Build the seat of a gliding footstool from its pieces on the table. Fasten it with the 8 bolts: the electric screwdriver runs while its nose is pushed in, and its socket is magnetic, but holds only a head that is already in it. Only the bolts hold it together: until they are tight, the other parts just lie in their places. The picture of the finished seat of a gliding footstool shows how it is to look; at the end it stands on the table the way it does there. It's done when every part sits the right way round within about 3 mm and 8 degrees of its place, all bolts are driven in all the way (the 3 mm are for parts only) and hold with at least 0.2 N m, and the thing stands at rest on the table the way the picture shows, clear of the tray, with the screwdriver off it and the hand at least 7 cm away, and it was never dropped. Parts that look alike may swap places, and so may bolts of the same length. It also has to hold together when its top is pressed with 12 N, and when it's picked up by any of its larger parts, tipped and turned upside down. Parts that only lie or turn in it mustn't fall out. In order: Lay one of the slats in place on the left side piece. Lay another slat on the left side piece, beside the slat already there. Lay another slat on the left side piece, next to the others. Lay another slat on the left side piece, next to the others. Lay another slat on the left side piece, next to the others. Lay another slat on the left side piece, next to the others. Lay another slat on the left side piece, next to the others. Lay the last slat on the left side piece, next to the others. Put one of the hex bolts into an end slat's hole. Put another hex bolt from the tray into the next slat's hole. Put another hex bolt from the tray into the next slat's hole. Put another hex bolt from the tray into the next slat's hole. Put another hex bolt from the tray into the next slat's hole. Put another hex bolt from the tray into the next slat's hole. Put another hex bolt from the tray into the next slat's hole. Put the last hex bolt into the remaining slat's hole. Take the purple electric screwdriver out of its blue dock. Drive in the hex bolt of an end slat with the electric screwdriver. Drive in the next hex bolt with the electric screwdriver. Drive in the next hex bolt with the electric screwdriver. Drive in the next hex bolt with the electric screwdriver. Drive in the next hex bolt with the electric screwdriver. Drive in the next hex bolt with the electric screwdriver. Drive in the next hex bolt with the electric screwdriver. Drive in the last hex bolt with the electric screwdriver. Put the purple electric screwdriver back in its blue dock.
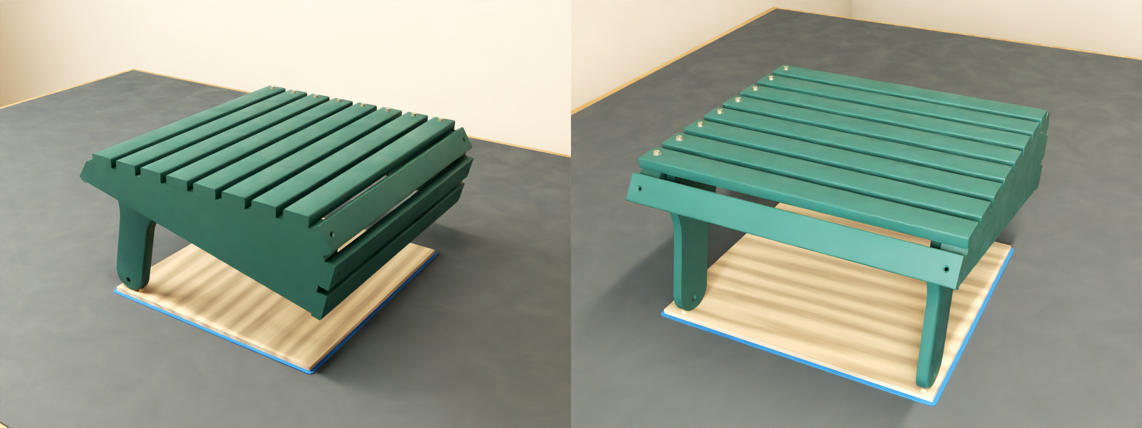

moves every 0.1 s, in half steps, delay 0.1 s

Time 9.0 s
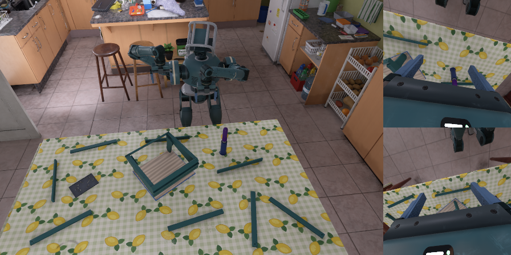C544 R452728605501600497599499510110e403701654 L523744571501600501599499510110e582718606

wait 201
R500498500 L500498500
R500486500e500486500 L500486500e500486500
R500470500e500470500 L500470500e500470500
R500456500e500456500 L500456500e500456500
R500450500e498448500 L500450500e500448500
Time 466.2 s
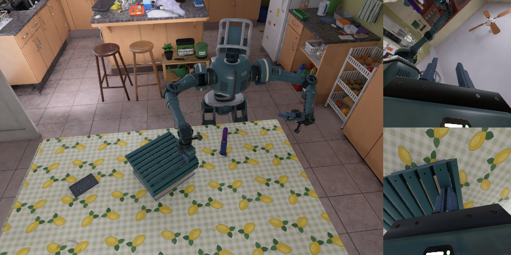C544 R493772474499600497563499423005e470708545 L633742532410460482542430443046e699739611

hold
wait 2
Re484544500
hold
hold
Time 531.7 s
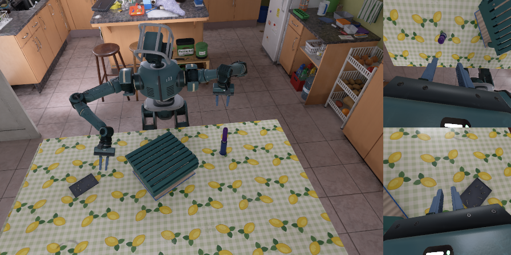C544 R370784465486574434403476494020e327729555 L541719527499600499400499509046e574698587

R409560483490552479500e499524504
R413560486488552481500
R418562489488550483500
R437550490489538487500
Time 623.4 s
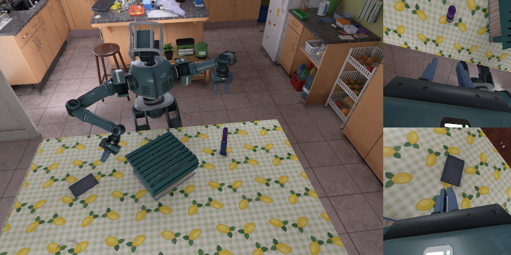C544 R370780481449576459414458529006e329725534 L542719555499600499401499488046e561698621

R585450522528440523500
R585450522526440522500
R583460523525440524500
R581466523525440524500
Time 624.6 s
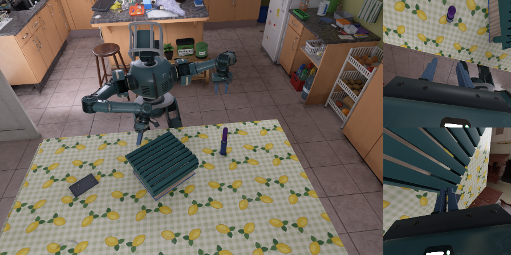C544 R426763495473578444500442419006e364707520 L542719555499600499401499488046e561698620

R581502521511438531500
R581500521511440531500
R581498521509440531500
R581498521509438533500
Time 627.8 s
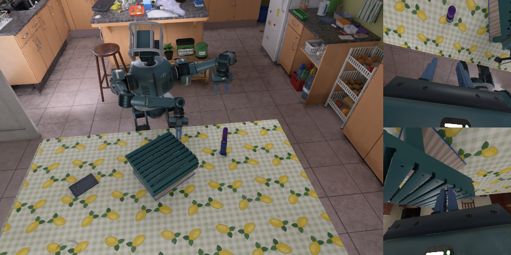C544 R480770512499578437599510511006e411704525 L542719555499600499401499488046e561698620

R498506491
R497508493
R499508496
R500508500
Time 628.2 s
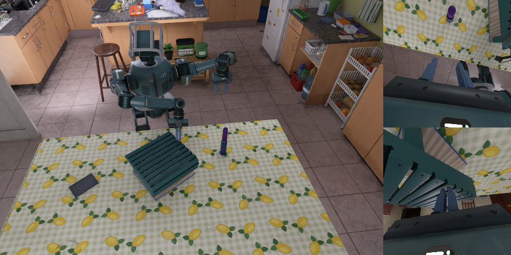C544 R479771511499578437599510510006e410705525 L542719555499600499401499488046e561698620

R502510500
R500500500
hold
hold
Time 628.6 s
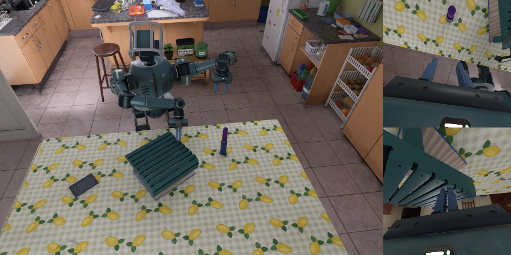C544 R479771511499578437599510510006e410705525 L542719555499600499401499488046e561698620

hold
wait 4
R501502502
R505502503
R505504505
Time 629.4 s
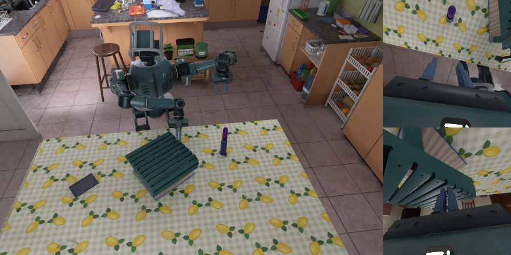C544 R479771511499578437599510510006e410705525 L542719555499600499401499488046e561698620

hold
R500504502
R498504500
hold
R499504498
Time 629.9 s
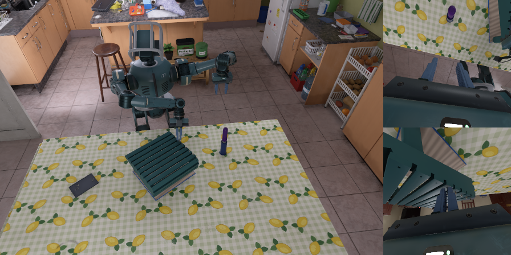C544 R480771511499578437599509511006e411705525 L542719555499600499401499488046e561698620

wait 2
R500504498
R502504499
R502504500
R500504500
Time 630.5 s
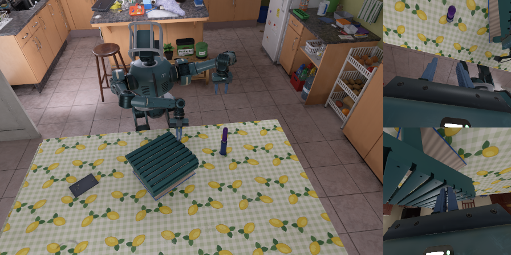C544 R480771511499578437599510510006e411705525 L542719555499600499401499488046e561698620

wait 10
R498504501
R496504499
hold
R501500496
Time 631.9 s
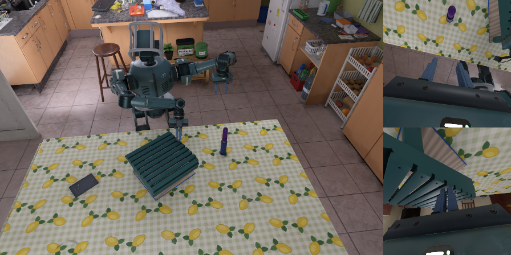C544 R480771511499578437599510511006e411705525 L542719555499600499401499488046e561698620

hold
R501502496
R503504497
R503504497
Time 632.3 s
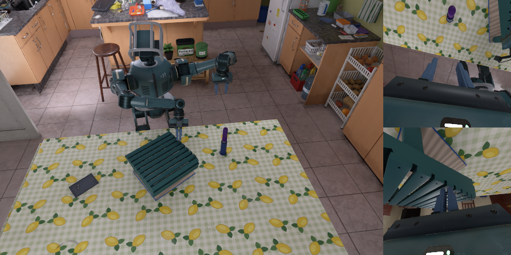C544 R480771511499578438599510511006e411705525 L542719555499600499401499488046e561698620

R504504499
hold
R504500501
R503502503
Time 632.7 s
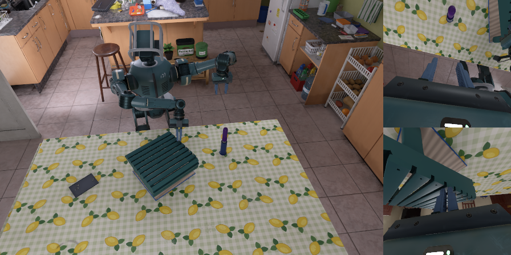C544 R480772511499578437599510510006e411706525 L542719555499600499401499488046e561698620

hold
R501502502
R501502504
R500502502
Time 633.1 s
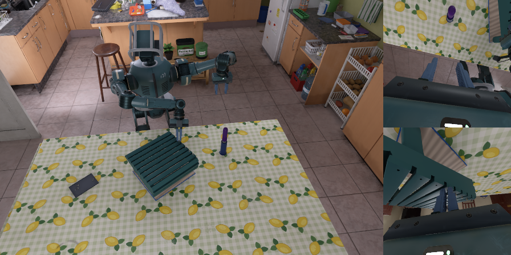C544 R480772512499578437599510510006e411706525 L542719555499600499401499488046e561698620

hold
R500504500
hold
R500502498
hold
R500504498
hold
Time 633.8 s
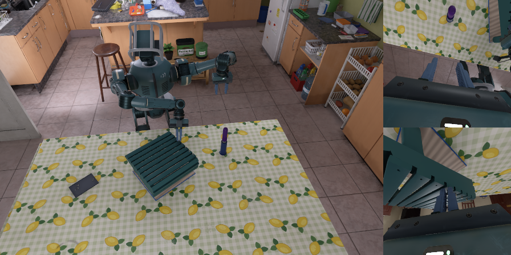C544 R480772512499578437599509511006e411706525 L542719555499600499401499488046e561698620

hold
hold
hold
Re501492502
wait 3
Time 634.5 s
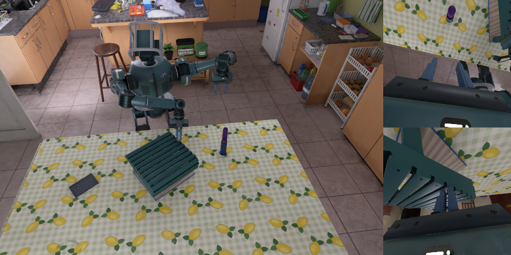C544 R480772512499578437599509511006e411705525 L542719555499600499401499488046e561698621

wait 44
R500504500500500500515
R500504500500498500508
hold
hold
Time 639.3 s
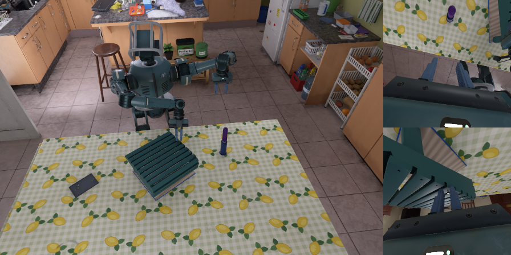C544 R480773512500578437599509511016e411705525 L542719555499600499401499488046e561698621

R500498500
R498482508
R494466517500502498506
R475468509500516490500
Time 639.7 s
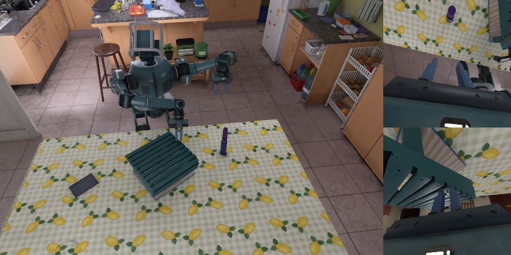C544 R480771512500578437599509511014e411704526 L542719555499600499401499488046e561698621

R456478496501534480500
R439488482503548470500
R430494476502556464500
R424496474500558463500
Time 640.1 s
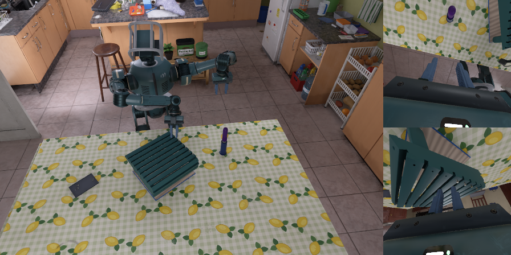C544 R471766512497579438599495489020e403701523 L542719555499600499401499488046e561698621

R424496474500560465500
R424500474500562465500
R421502476497562467500
R420502473497562469500
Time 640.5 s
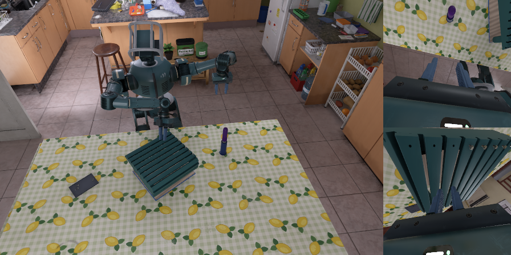C544 R456765506492580441579469447020e386703519 L542719555499600499401499488046e561698621

R420500471495562468500
R421500469495562468500
R422500472495562470500
R422500472494564472500
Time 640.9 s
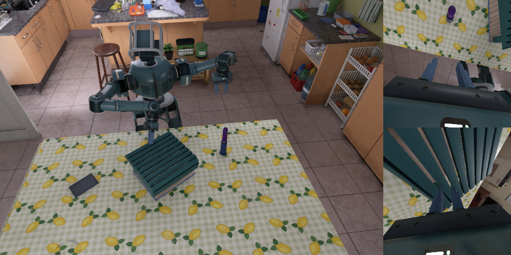C544 R438765498485581444537452420020e370706519 L542719555499600499401499488046e561698621

R422498472492564473500
R420498471490564473500e441506515
R420498471489564475500
R421498467489564477500
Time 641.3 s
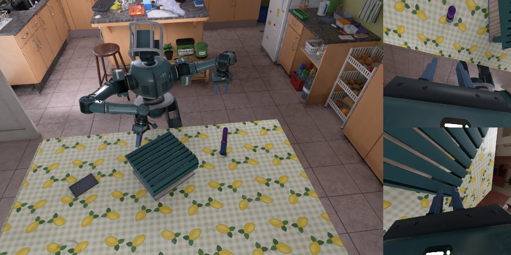C544 R421764491476583449485445418020e356709521 L542719555499600499401499488046e561698621

R423500468487566478500
R422504474485566478500
R419508479484564480500
R417520477484564482500
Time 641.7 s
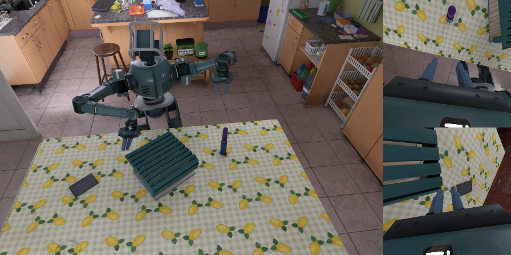C544 R403764484467583455439445443020e345712525 L542719555499600499401499488046e561698621

R416534474483566484500
R414544472481566485500
R414544472478564487500
R414544474476564488500e476520517
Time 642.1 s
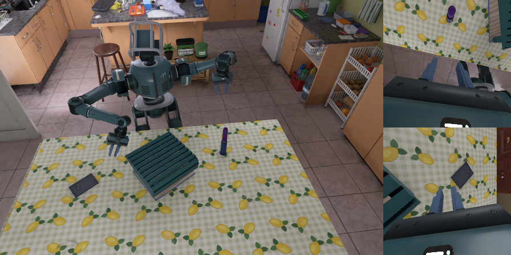C544 R384770478457583463414450487020e336718529 L542719555499600499401499488046e561698621

R418546475476564488500
R420548473476564490500
R422552472473564494500
R419552475472564496500
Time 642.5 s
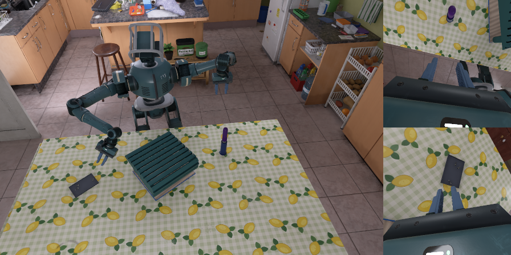C544 R364780473448581472417460538020e332723532 L542719555499600499401499488046e561699620

R419548477470564497500
R413546476469562499500e502518499
R411546475469562501500
R416546474467560503500
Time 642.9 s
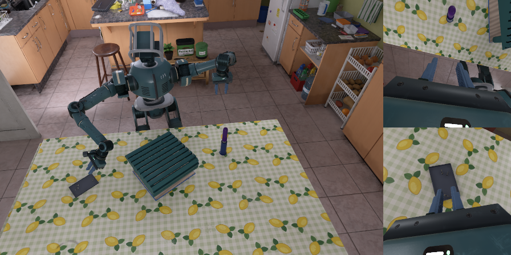C544 R345791468439577482446475580020e332728532 L542719555499600499401499488046e561699620

R426546475466556505500
R443544479474542506500
R460544487483528504500
R479540493489514502500
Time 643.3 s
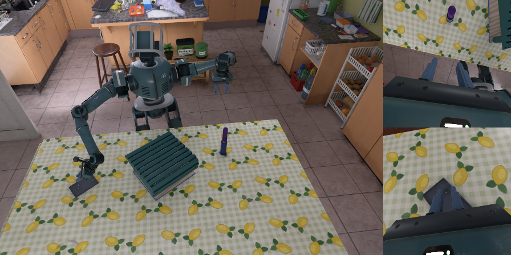C544 R329801464431572492483495598020e336735530 L542719555499600499401499488046e561699620

R495536497
R500522498
hold
hold
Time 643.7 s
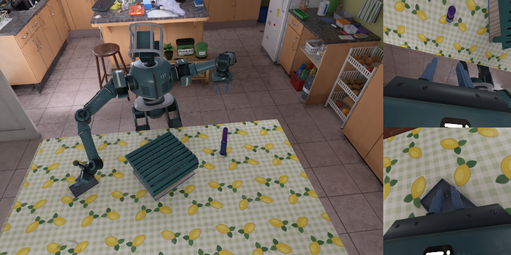C544 R326808463430571493490499599020e339739528 L542719555499600499401499488046e561699620

hold
R500500500
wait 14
R500502500500500500493
R500506498500498500500
R500512498500496500500
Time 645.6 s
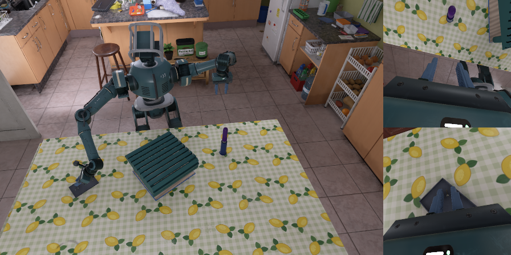C544 R326809463430571493490499599015e339739528 L542719555499600499401499488046e561699620

R500514498
R502512499500498500500
R502512500
R500512500
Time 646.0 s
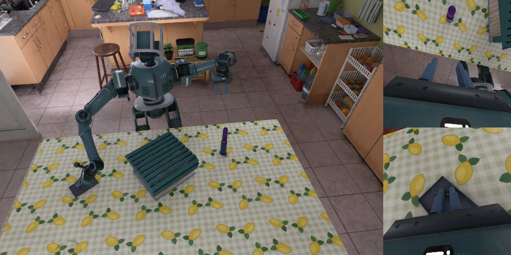C544 R326811462430571492487499599013e340740528 L542719555499600499401499488046e561699620

R500512500
hold
R500500500
hold
